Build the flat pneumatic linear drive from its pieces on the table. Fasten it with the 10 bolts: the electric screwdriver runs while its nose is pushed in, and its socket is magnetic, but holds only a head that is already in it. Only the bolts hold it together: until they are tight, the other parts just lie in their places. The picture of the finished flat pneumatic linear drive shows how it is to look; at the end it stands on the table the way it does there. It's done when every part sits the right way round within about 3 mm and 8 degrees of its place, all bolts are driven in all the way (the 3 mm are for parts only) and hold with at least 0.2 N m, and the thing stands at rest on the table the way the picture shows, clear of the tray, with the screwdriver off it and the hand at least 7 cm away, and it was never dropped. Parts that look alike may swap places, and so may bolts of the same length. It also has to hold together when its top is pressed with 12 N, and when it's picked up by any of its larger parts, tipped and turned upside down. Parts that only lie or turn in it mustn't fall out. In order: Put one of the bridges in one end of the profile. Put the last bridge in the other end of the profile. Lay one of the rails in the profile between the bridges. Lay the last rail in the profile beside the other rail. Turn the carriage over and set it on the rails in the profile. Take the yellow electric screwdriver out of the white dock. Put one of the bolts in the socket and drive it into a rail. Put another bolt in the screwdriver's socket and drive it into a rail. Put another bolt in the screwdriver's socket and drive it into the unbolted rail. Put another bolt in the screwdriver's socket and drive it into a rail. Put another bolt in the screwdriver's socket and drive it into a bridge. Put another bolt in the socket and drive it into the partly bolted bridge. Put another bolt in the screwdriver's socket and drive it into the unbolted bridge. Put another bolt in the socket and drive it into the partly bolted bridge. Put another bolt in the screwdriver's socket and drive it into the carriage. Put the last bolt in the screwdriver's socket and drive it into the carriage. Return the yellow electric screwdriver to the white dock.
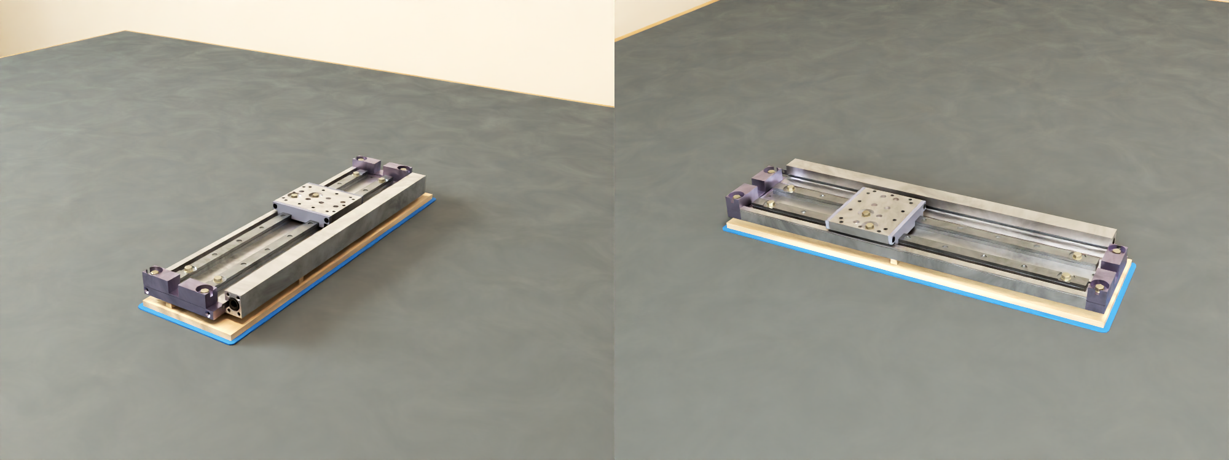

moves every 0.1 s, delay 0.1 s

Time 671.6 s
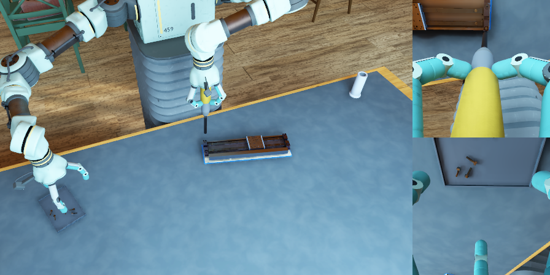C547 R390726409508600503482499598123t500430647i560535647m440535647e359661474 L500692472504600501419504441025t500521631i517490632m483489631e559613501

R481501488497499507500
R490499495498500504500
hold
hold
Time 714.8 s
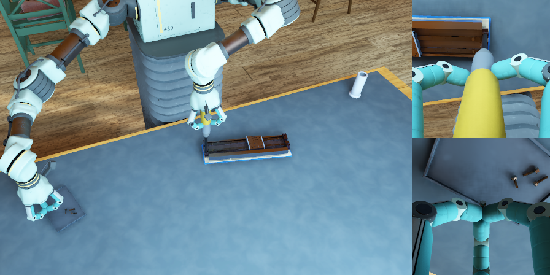C547 R377738400500600500567500426000t500493633i506505633m491505631e369672470 L500705460505600499420503440025t500521632i511485632m479494631e553621496

Ri497495497 Lt501486490i489518486
Lt501486490i488518486
Lt501486490i485519484
Lt501486490i483519483
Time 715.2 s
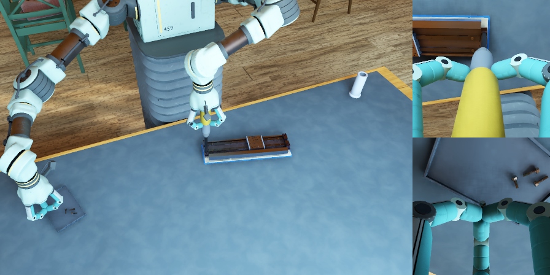C547 R377738400500600500567500426000t500493632i506505632m492505631e369672470 L500705460505600499419503441025t500521631i515487632m482491631e553621496

Ri497495497 Li484519483m517504488
Li485518484
hold
Li485519484
Lm517503489
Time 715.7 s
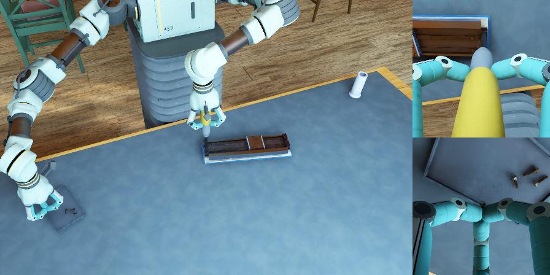C547 R377738400500600500567500426000t500493632i506505632m492505631e369672470 L500705460505600499419503441025t500521631i516488632m482491631e553621496

hold
Li485519485
hold
Ri498494497 Lm517503489
